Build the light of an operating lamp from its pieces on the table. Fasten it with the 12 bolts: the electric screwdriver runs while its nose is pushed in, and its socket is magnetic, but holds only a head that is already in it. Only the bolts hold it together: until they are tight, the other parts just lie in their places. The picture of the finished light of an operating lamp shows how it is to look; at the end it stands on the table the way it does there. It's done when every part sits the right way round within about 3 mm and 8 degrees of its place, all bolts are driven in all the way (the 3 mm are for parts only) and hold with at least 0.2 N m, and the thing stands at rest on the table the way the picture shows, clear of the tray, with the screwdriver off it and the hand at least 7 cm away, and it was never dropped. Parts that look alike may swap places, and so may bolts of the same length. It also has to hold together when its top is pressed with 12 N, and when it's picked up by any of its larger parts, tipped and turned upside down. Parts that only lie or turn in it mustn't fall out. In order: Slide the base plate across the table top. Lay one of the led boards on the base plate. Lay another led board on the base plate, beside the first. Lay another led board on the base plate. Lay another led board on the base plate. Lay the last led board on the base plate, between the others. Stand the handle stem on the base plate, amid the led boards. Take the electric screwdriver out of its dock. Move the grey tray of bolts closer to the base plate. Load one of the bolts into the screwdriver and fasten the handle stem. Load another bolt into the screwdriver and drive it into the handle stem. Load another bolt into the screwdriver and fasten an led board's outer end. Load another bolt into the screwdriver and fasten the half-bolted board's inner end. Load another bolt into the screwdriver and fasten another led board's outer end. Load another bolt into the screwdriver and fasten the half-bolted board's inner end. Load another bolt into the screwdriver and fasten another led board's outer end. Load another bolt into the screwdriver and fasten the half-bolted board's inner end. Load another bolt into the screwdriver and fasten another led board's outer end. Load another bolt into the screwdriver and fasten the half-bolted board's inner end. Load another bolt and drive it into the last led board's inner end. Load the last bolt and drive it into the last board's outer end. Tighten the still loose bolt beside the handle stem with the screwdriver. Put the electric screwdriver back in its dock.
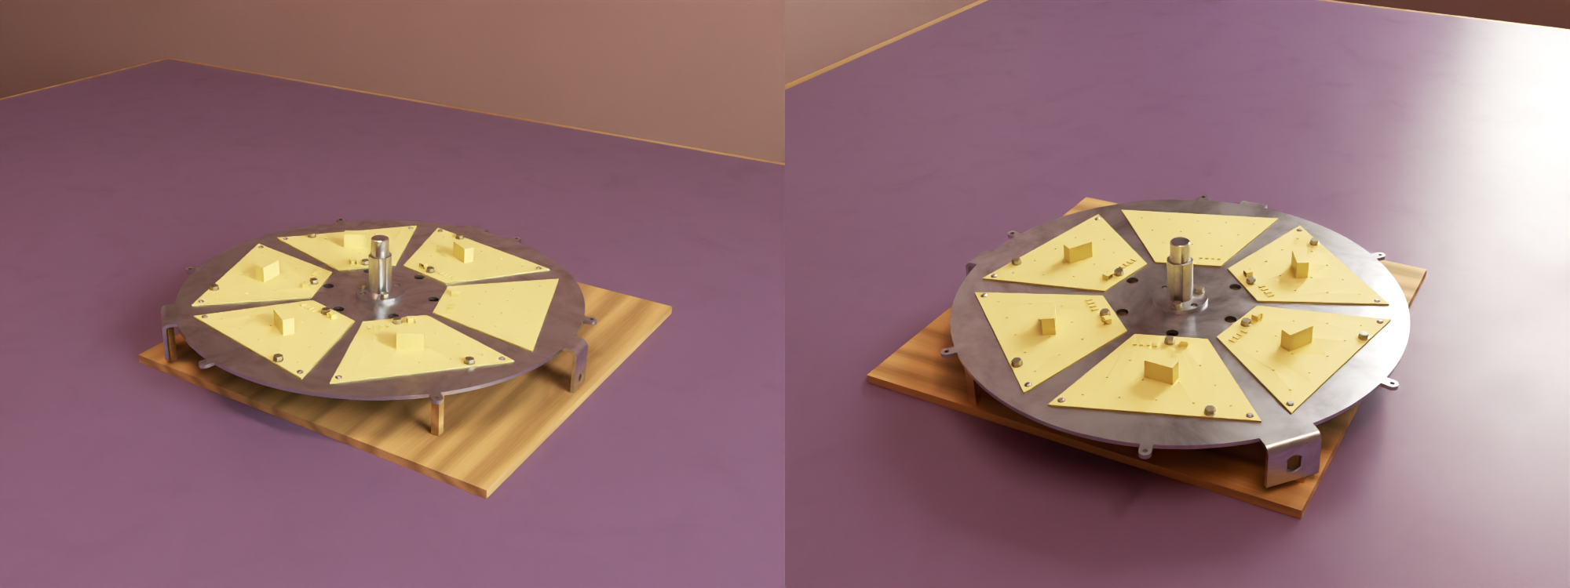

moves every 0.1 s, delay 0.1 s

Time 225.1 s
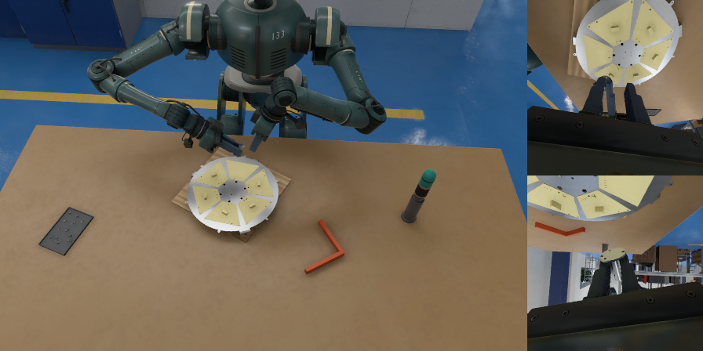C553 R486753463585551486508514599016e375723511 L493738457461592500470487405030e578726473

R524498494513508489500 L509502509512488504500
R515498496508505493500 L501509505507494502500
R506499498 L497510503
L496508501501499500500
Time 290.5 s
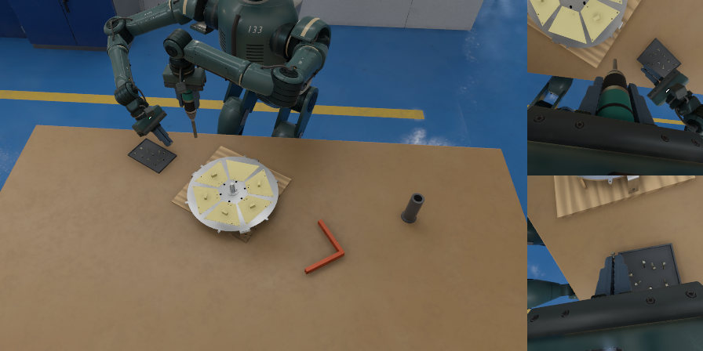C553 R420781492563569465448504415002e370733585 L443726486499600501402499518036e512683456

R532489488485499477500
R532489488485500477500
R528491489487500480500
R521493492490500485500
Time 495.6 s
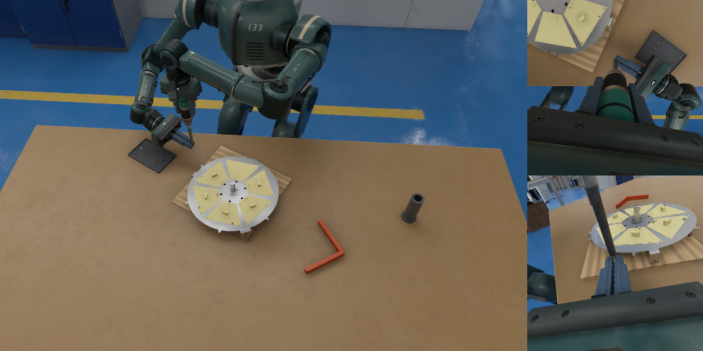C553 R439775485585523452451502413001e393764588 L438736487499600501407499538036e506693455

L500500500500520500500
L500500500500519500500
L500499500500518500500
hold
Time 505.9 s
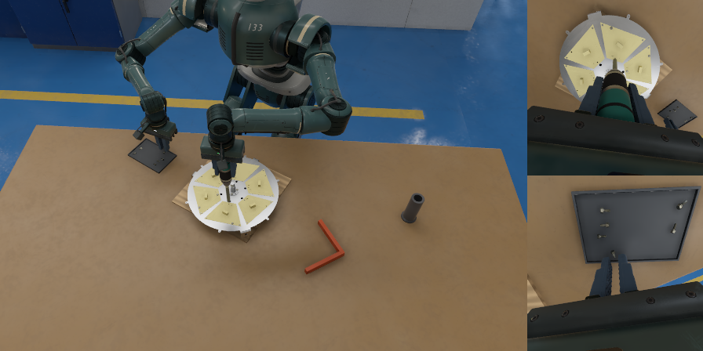C553 R410790496499600499408500540012e380742564 L471745435499600501402499518036e544701448

R498502495
R498502496500499500500
R498503497
R499505498500499500500
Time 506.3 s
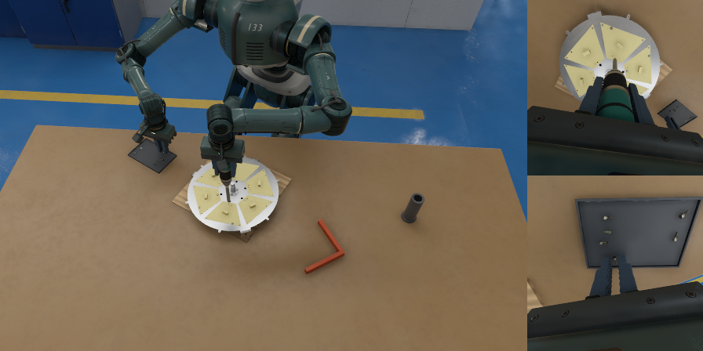C553 R409791494499600499408500538012e380742562 L471745435499600501402499518036e544701448

R500505499
R500505500
R500503500
hold
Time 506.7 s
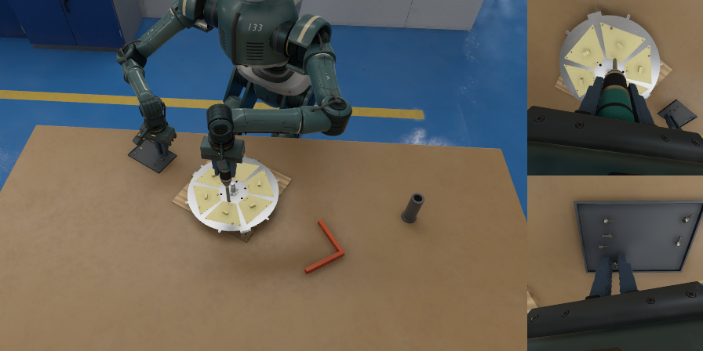C553 R409793494499600499407500538012e381742562 L471745435499600501402499518036e544701448

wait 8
R500500500500500500488
hold
hold
hold
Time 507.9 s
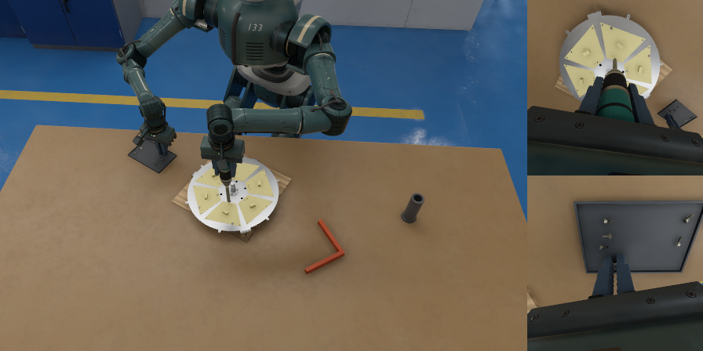C553 R409793494499600499407500538006e381742562 L471745435499600501402499518036e544701448

hold
hold
R501500500
hold
R500500500
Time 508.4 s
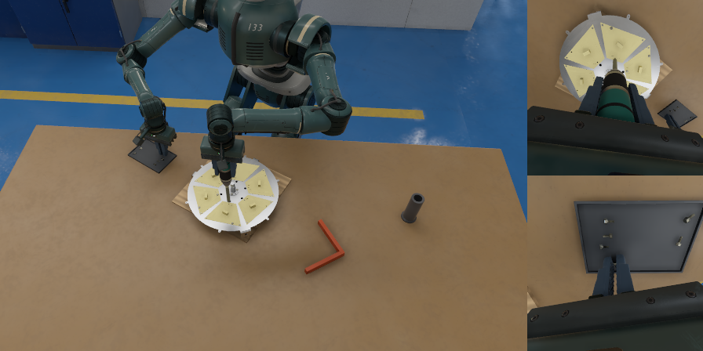C553 R409793494499600499407500538006e381742562 L471745435499600501402499518036e544701448

R499497500
R498494500
R493494497
R488497494
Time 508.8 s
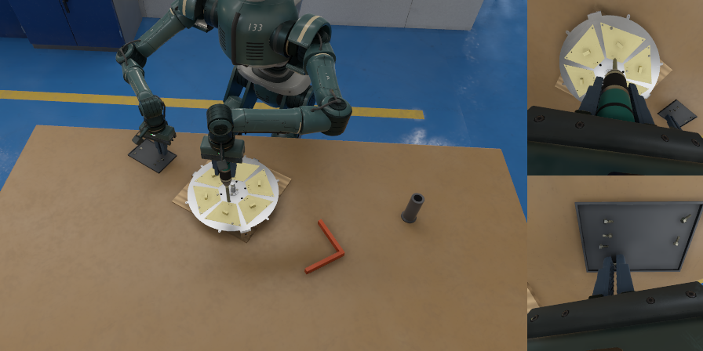C553 R408791493499600499407500537006e380741562 L471745435499600501402499518036e544701448

R486500493
R488502494
R493504496499500500500
R497506498499500500514
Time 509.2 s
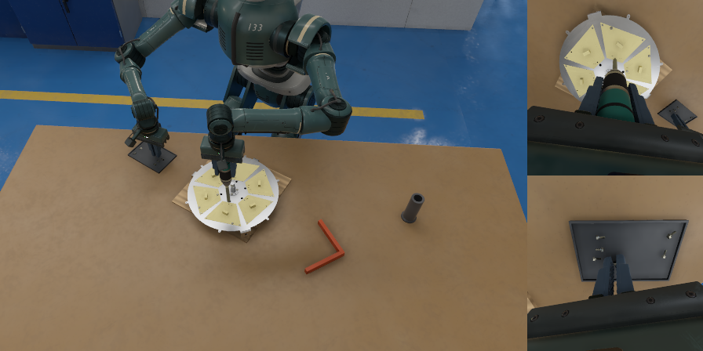C553 R403792491500600499407500538006e380740561 L471745435499600501402499518036e544701448

R499505500500500500505
hold
hold
hold
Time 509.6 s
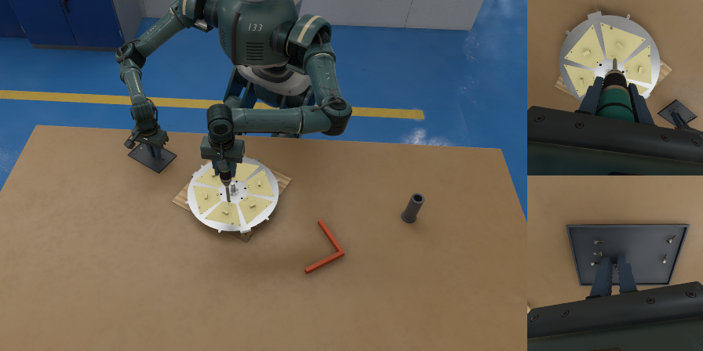C553 R403793491500600499407500537011e380741562 L471745435499600501402499518036e544701448

hold
R501499500
R501495501
R501490504500500500503
R503488509
R505490514
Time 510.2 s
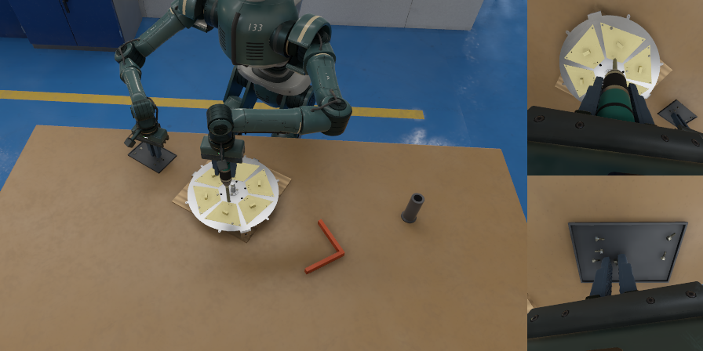C553 R404790492500600499407500538014e379740563 L471745435499600501402499518036e544701448

R504494511500500500495
R502498505
hold
hold
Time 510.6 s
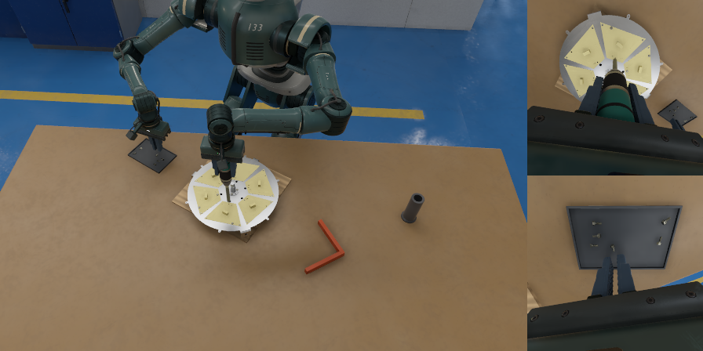C553 R405788495500600499407500537008e378740565 L471745435499600501402499518036e544701448

hold
hold
hold
hold
hold
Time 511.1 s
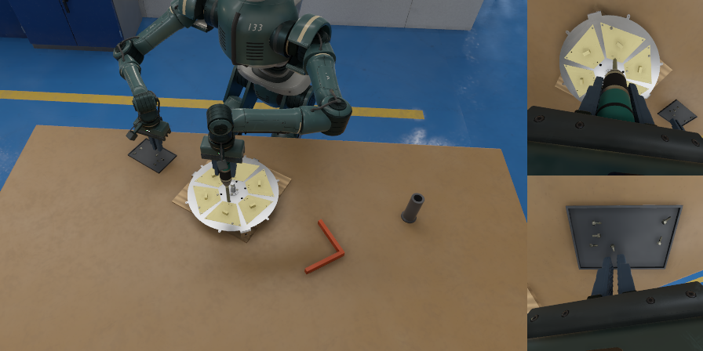C553 R405788495500600499407500538008e378740565 L471745435499600501402499518036e544701448

hold
hold
hold
hold
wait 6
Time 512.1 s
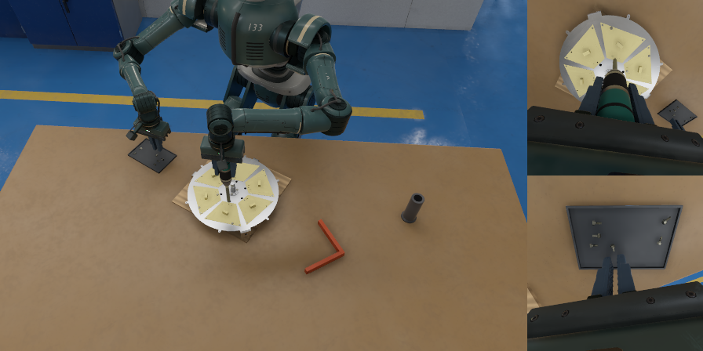C553 R405788495500600499407500537008e378740565 L471745435499600501402499518036e544701448

hold
hold
hold
hold
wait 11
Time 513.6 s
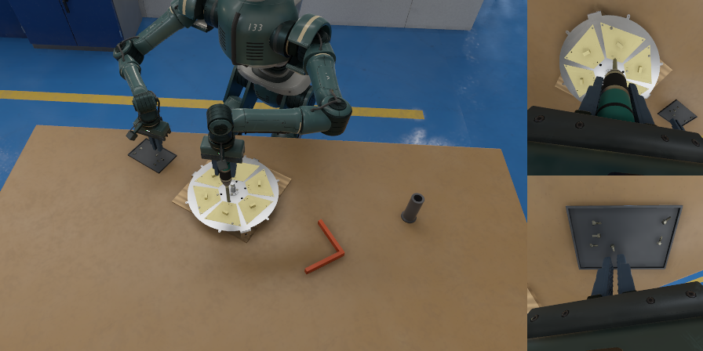C553 R405788495500600499407500538008e378740565 L471745435499600501402499518036e544701448

hold
hold
hold
hold
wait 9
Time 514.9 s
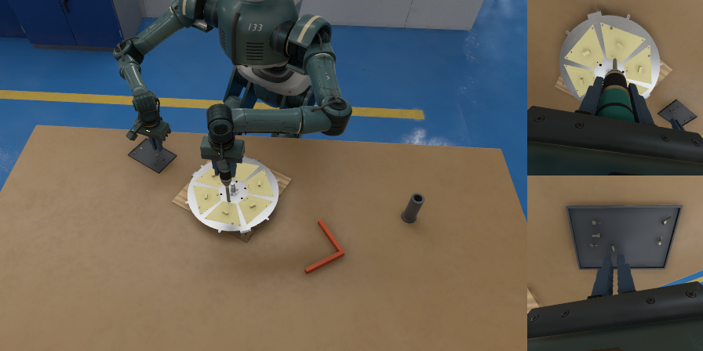C553 R405788495500600499407500537008e378740565 L471745435499600501402499518036e544701448

hold
hold
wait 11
R500501500 L500499500
R500503499500501500500 L500500499
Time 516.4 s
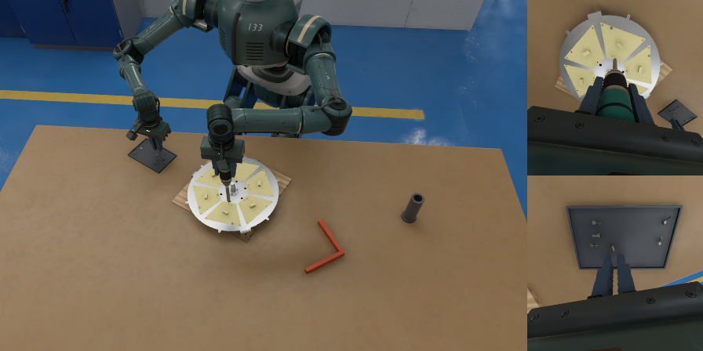C553 R405788495500600499407500538008e378740565 L471745435499600501402499518036e544701448

R499505498 L500501499
R499506498 L500501499
R499505498500501500500 L500501500
R500505498 L500501500
